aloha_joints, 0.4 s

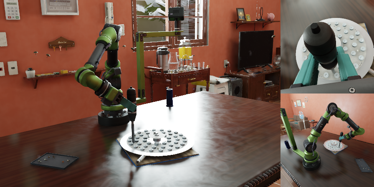R joints 24 32 -27 97 14 117 -1, 360 -145 939, 22 76 -61, 96 -27 0, 37. Camera 1256 -786 1228, -77 60 -21, 62 79 -3
[0.422, 0.552, -0.474, 1.696, 0.247, 2.040, -0.016, 0.39]

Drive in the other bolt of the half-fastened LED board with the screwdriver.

[0.405, 0.549, -0.477, 1.700, 0.262, 2.024, 0.001, 0.00]
